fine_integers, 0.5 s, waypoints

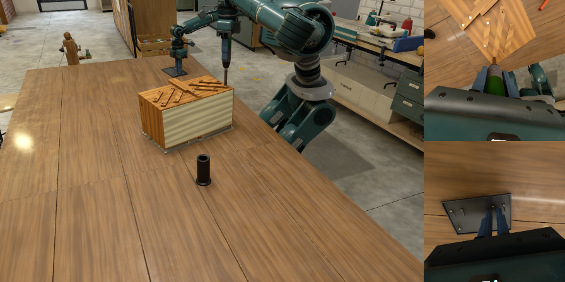R 504 -400 784, 0 0 -100, -54 84 0, 11. L 339 234 1051, 1 0 -100, -34 -94 -1, 31. Base. Camera 505 1301 1373, -9 -84 -53, -99 11 0
50377,-40038,78435,-8885,30124,18,1071,33949,23416,105120,-30900,5367,-98,3105,0,0,0

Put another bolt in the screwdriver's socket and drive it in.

50405,-39999,78429,-8886,30133,18,1071,33964,23419,104570,-30936,5350,6,149,0,-67,0
